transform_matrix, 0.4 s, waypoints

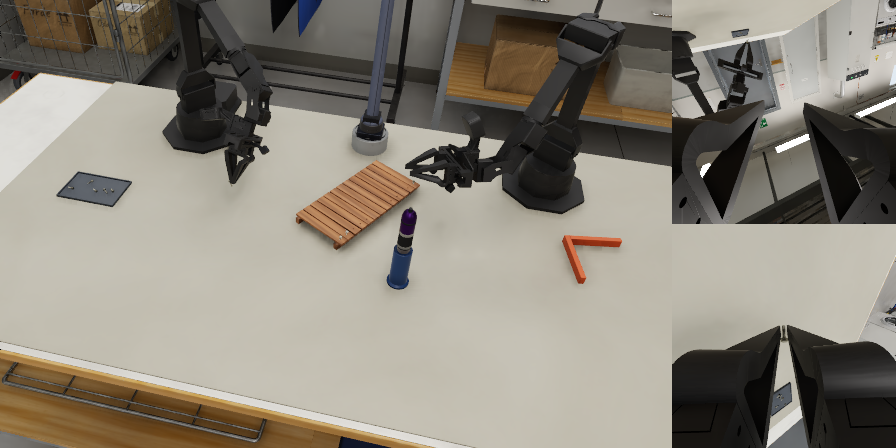R 355 -265 103, 52 -20 -83, 85 -2 53, 6. L 333 134 196, 34 -94 1, 91 33 26, 36. Camera 1261 138 887, -72 -12 -69, -21 98 4
right matrix: 0.125 0.848 0.516 0.355 0.979 -0.023 -0.201 -0.265 -0.159 0.530 -0.833 0.103; gripper: 0.006
left matrix: 0.244 0.908 0.340 0.333 0.083 0.330 -0.940 0.134 -0.966 0.258 0.005 0.196; gripper: 0.036

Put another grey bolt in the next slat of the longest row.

right matrix: -0.135 0.831 0.539 0.357 0.960 0.245 -0.137 -0.226 -0.246 0.499 -0.831 0.102; gripper: 0.002
left matrix: 0.245 0.908 0.339 0.333 0.082 0.329 -0.941 0.134 -0.966 0.258 0.007 0.196
